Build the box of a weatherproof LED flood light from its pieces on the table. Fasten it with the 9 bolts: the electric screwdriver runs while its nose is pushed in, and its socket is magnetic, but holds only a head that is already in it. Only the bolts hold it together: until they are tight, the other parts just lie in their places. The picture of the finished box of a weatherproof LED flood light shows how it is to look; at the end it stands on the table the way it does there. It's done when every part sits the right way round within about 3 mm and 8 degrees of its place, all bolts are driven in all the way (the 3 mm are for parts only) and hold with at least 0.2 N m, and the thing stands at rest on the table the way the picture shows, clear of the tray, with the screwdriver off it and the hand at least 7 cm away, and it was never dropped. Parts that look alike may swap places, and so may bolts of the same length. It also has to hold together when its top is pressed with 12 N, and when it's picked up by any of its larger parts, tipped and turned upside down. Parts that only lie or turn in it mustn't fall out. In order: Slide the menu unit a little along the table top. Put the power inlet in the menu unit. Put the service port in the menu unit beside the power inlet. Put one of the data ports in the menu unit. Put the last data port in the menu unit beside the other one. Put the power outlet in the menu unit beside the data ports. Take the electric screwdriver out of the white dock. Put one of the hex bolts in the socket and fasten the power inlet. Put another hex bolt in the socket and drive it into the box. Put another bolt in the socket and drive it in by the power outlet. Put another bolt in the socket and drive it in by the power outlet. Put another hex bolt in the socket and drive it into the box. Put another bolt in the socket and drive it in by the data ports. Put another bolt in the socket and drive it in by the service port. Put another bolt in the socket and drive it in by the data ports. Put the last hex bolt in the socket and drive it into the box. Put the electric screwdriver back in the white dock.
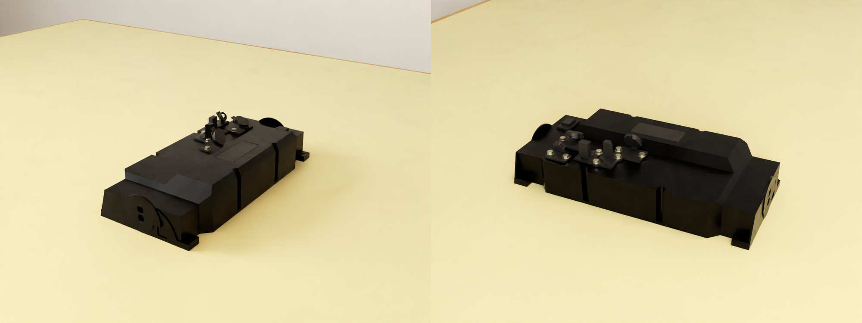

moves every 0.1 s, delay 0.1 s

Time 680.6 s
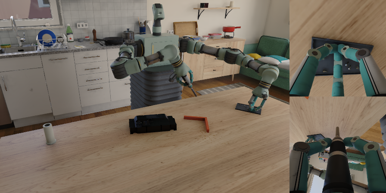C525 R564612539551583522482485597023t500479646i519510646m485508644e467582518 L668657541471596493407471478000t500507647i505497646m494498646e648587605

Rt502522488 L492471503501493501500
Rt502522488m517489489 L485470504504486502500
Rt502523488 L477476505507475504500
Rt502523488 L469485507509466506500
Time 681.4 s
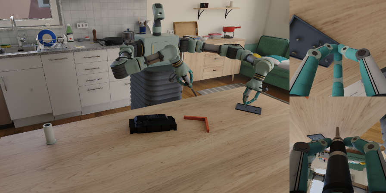C525 R564612539551583522482485597023t500479646i519510646m485508644e466582518 L655645543467594490433470432000t500507647i505497646m494498646e655582617

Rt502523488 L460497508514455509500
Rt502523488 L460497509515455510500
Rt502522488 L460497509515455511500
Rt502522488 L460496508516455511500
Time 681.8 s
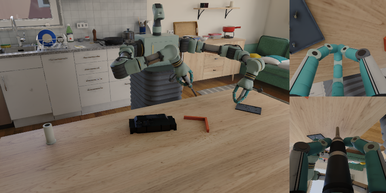C525 R564612539551583522482485597023t500479646i519510646m485508644e467582518 L641645545464592487481479404000t500507647i505497646m494498646e658585624

Rt502523488 L461496508517456511500e500515508
Rt502523487 L461496508517456511500
Rt502523488 L461497508518457512500
Rt502522488 L461497507518457512500
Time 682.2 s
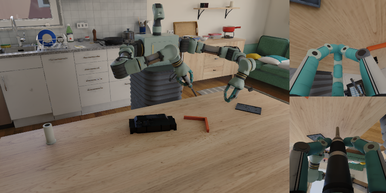C525 R564612539551583522482485597023t500479646i519510646m485508644e467582518 L628644548459590485533499406000t500507647i505497646m494498646e658589628

Rt502522488 L460497506518457513500
Rt502523488 L460496506519457513500
Rt502523488i472478477 L460496507519458513500
Rt502523488 L460496507520458514500
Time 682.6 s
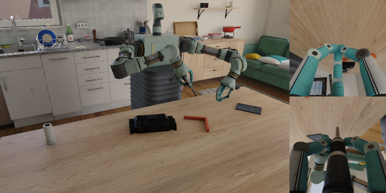C525 R564612539551583522482485597023t500479646i519510646m485508644e467582518 L615643550455587482573524436000t500507647i505497646m494498646e658594629

Rt502522488 L461497507521459514500
Rt502522488 L461498507521459514500
Rt502522488 L462498507521461514500
Rt502522488 L462498506520463513500
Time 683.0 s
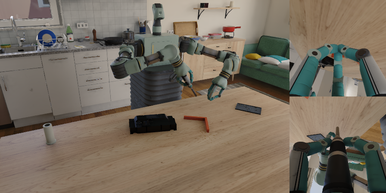C525 R564612539551583522482485597023t500479646i519510646m485508644e467582518 L602642552451585479587547486000t500507647i505497646m494498646e657599629

Rt502522488 L465497503516470511500
Rt502522488 L468497500512479508500
Rt502522488m516489490 L474497497507488505500
Rt502522488 L481498496
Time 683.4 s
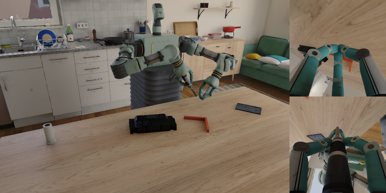C525 R564612539551583522482485597023t500479646i519510646m485508644e467582518 L589642553448582477577557528000t500507647i505497646m494498646e654604627

Rt502522488i471479477 L488498497501498501500
Rt502523488
Rt502523488 L497498500
Rt502522488
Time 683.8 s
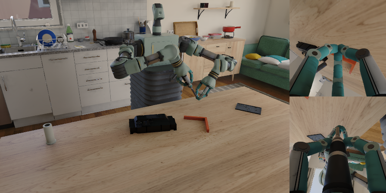C525 R564612539551583522482485597023t500479646i519510646m485508644e467582518 L584642552447582477575558533000t500507647i505497646m494498646e653606624

Rt502522488
Rt502522488
Rt502523488
Rt502523488
Rt502522488
Rt502522488
Rt502522488
Rt502523488
Rt502523488
Rt502522488
Rt502522488
Rt502522488
Rt502523488
Rt502523488
Rt502522488
Rt502522488
Rt502522488
Rt502523488
Rt502523488
Rt502522488
Rt502522488
Rt502522488
Rt502523488
Rt502523488
Rt502522488
Rt502522488
Rt502522488
Rt502523488
Rt502523488
Rt502523488
Rt502522488i472478477
Rt502522488
Rt502522488
Rt502522488
R499498501500499500500t502522488
R499499503499498500500t502523488
R499500506499497499500t502523488
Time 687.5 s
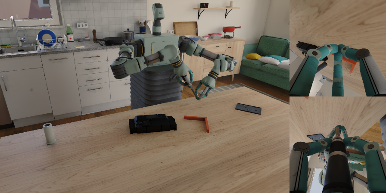C525 R564612539551583523481485597023t500479646i519510646m485508644e467582518 L584642552447582477575558533000t500507647i505497646m494498646e653606623

R499502510498496499500t502522488
R500504513497495498500t502522488
R501505515497495498500t502522488
R501505515497495498500t502523488
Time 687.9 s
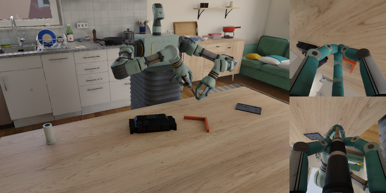C525 R564614542551583523476488596023t500479646i519510646m485508644e467583518 L584642552447582477575558533000t500507647i505497646m494498646e653606623

R500503511498496499500t502523488
R499502507t502522488
Rt502522488
R499499502t502522488
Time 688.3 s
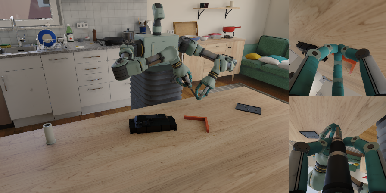C525 R564615546551583523472490596023t500479646i519510646m485508644e468584518 L584642552447582477575558533000t500507647i505497646m494498646e653606623

Rt502523488
Rt502523488
Rt502522488
Rt502522488
Rt502522488
Rt502523488
Rt502523488
Rt502522488
Rt502522488
Rt502522488
Rt502523488
R498499500t502523488
R498500499t502522488
R497502497t502522488
R497503497t502522488
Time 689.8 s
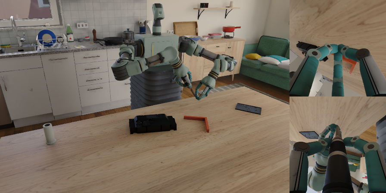C525 R564616545551583523472490596023t500479646i519510646m485508644e468584518 L584642552447582477575558533000t500507647i505497646m494498646e653606623

R498503497t502523488
R499502499t502523488
R500501500t502522488
Rt502522488
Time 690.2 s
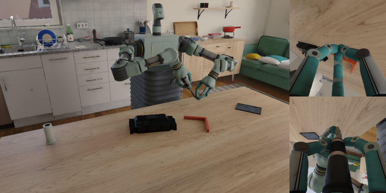C525 R564617544551583523472490596023t500479646i519510646m485508644e467585518 L584642552447582477575558533000t500507647i505497646m494498646e653606623

Rt502522488
Rt502523488
Rt502523488
Rt502522488
Rt502522488
Rt502522488
R499499502t502523488
R500500503t502523488
Rt502522488
R500500501t502522488
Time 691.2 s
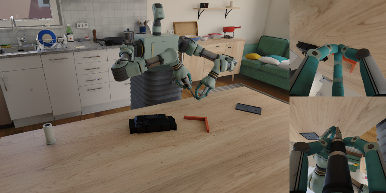C525 R564618544551583523472490596023t500479646i519510646m485508644e467586518 L584642552447582477575558533000t500507647i505497646m494498646e653606623

R500499500t502522488
Rt502523488
R500498501t502523488
R500498502t502522488
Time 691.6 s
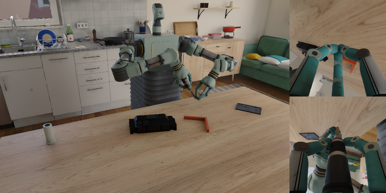C525 R565618544551583523472490596023t500479646i519510646m485508644e467586518 L584642552447582477575558533000t500507647i505497646m494498646e653606623

R500498503t502522488
R499498503t502522488
R498499502t502523488
R497499501t502523488
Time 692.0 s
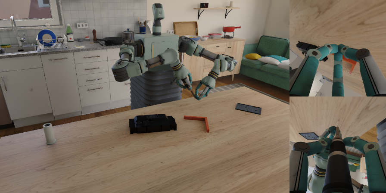C525 R565618545551583523472490596023t500479646i519510646m485508644e468586518 L584642552447582477575558533000t500507647i505497646m494498646e653606623

R497499499t502522488
R498499499t502522488
R500498499t502522488
R501498500t502523488
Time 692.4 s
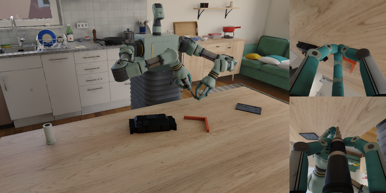C525 R564619545551583523472490596023t500479646i519510646m485508644e467586518 L584642552447582477575558533000t500507647i505497646m494498646e653606623

R501497501t502523488
R501497502t502522488
Rt502522488
R499498502t502522488
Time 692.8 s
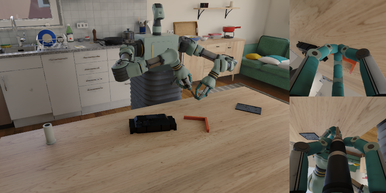C525 R565618545551583523472490596023t500479646i519510646m485508644e468586518 L584642552447582477575558533000t500507647i505497646m494498646e653606623

R498499501t502523488
Rt502523488
Rt502522488
R499499501t502522488
Rt502522488
Rt502523488
Rt502523488
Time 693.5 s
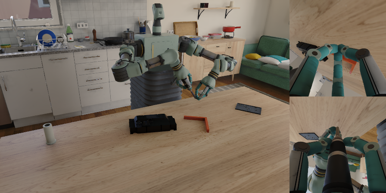C525 R565619545551583523472490596023t500479646i519510646m485508644e468586518 L584642552447582477575558533000t500507647i505497646m494498646e653606623

Rt502523488
Rt502522488i472479478
Rt502522488
Rt502523488
Rt502523488i471478477
R499499501t502523488
R498498501t502522488i472478477
R498497501t502522488i472479478
R496494500t502522488
R495492499t502523488
R494489497t502523487
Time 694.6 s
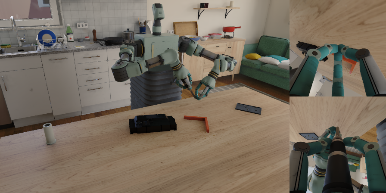C525 R564618545551583523472490596023t500479646i519510646m485508644e467586518 L584642552447582477575558533000t500507647i505497646m494498646e653606623

R493488495t502523488
R493486491t502522488
R493485488t502522488
R495486489t502523488
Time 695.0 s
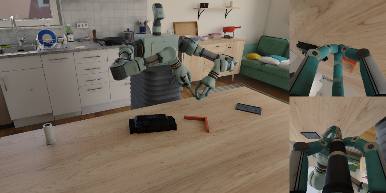C525 R562615543551583523472490596023t500479646i519510646m485508644e465584518 L584642552447582477575558533000t500507647i505497646m494498646e653606623

R496489491t502523487
R497493496t502523488
Rt502522488
R499497500t502522488
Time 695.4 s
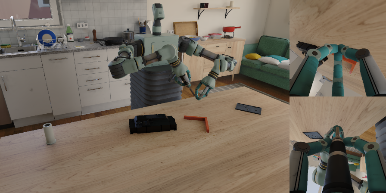C525 R561612539551583524472490596023t500479646i519510646m485508644e464582518 L584642552447582477575558533000t500507647i505497646m494498646e653606623

Rt502523488
Rt502523487i472478477
Rt502523488
Rt502522488i472478478
Rt502522488
Rt502522488
Rt502523488
Rt502523488
Rt502522488
Rt502522488
Rt502522488
Rt502523488
Rt502523488
Rt502522488
Rt502522488
Rt502522488
Rt502523488
Rt502523488
Rt502523488
Rt502522488 L500498501
R497494500t502522488 L500493502500501499500
R495489499500501501500t502522488 L503485503499503497500
R487482495499503504500t502523488 L508473505497508493500
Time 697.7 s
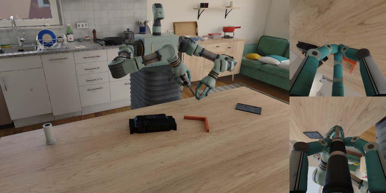C525 R561611539551583523472490596023t500479646i519510646m485508644e464582518 L584641552447582477575558533000t500507647i505497646m494498646e653605623

R477479491499504508500t502523488 L515463508496514488500
R464479486498506512500t502523488 L523455512495521482500
R454482482498507515500t502522488 L528452515494527478500
R449485481497509517500t502522488 L531452516495531476500
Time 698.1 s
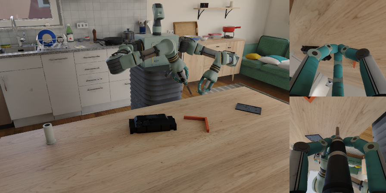C525 R555606536546587521477489597023t500479646i519510646m485508644e460575518 L589631554454587480585549520000t500507647i505497646m494498646e655595621

R448488481497509517500t502523488 L531453516497533476500
R449489482496509517500t502523488 L531453516499534476500
R449489482496509518500t502522488 L531452516501534477500
R448488483495510518500t502522488 L530453515502534479500
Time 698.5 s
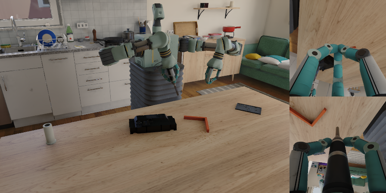C525 R537602529530594513490489599023t500479646i519510646m485508644e451565520 L601615560475596489596523483000t500507647i505497646m494498646e657575620

R448487483494510517500t502522488 L529456513504532481500
R450488483494510516500t502523488m516490490 L523465510504525485500
R454489484494509515500t502523488 L516475508503518490500
R464492487496507512500t502522488 L508486505502510494500
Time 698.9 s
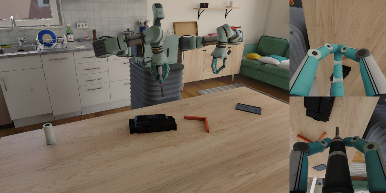C525 R519598523512599505503495600023t500479646i518510646m485508644e443556524 L611600564495600498586503449000t500507647i505497646m494498646e655557620

R475495492497505509500t502522488
R487497496t502523488
Rt502523488
Rt502523488
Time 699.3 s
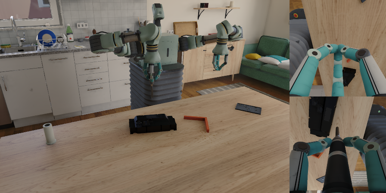C525 R508597519500600501510499599023t500479646i518510646m485508644e439551527 L614597565500600500581500441000t500507647i505497646m494498646e654553621

Rt502522488
Rt502522488
Rt502523488
Rt502523488
Rt502523488
Rt502522488
Rt502522488
Rt502523488
Rt502523488
Rt502523488
Rt502522488
Rt502522488
Rt502523488
Rt502523488
Rt502523488
Rt502522488
Rt502522488
Rt502523488
Rt502523488
Rt502523488
Rt502522488
Rt502522488
Rt502523488
Rt502523488
Rt502523488
Rt502522488
Rt502522488
Rt502523488
Rt502523488
Rt502523488
Rt502522488
Rt502522488
Rt502523488
Rt502523488
Rt502523488
Rt502522488
Rt502522488
Rt502523488
Rt502523488
Rt502523488
Rt502522488i473478478
Rt502522488
Rt502523488
Rt502523488
Rt502523488
Rt502522488
Rt502522488
Rt502523488
Rt502523488
Rt502523488
Rt502522488 L499497501
Rt502522488 L499494500
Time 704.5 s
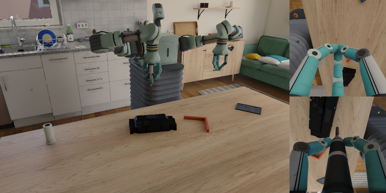C525 R508597518500600501510499599023t500479646i519509646m485508644e439551527 L614597565500600500581500441000t500507647i505497646m494498646e654553621

Rt502523488 L496492497
Rt502523488 L489494492
Rt502523488 L480501485
Rt502522488 L470512477
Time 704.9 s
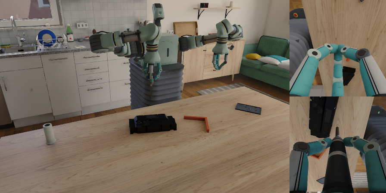C525 R508597519500600501510499599023t500479646i519509646m485508644e439551527 L612595564500600500581500441000t500507647i505497646m494498646e653551619

Rt502522488 L464521472
Rt502523488 L461528470
Rt502523488 L462530470
Rt502523488 L462530470
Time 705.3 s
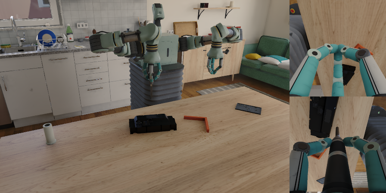C525 R508597518500600501510499599023t500479646i519509646m485508644e439551527 L601602555500600501581500441000t500507647i505497646m494498646e647554606

Rt502522488i473479479 L461530470
Rt502522488 L461530470
Rt502523488i473479478 L460530470
Rt502523488i472478478 L460530469
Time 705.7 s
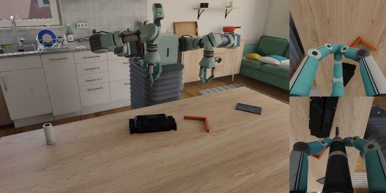C525 R508597518500600501510499599023t500479646i519509646m485508644e439551527 L588612544500600501581500441000t500507647i505497646m494498646e638561592

Rt502523488 L460531469
Rt502523488i473479479 L461530470
Rt502522488 L462529470
Rt502523488 L462528470
